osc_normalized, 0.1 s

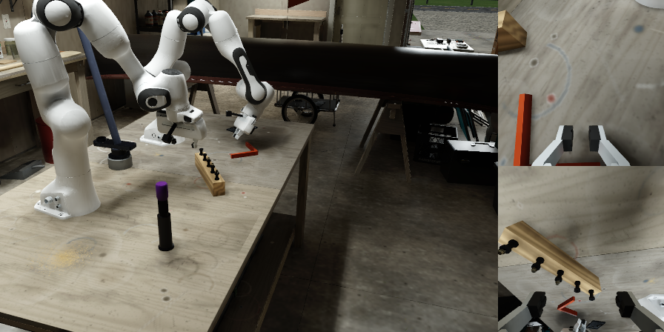R 342 -77 936, 3 17 -98, -99 15 0, 80. L 407 365 822, -44 -43 -78, -52 84 -17, 18. Camera 1007 -1458 1511, -26 88 -40, 96 29 2

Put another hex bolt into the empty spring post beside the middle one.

[0.000, 0.001, 0.000, 0.000, 0.000, 0.000, -1.00, -0.021, 0.132, -0.030, 0.043, -0.077, -0.028, 0.56]
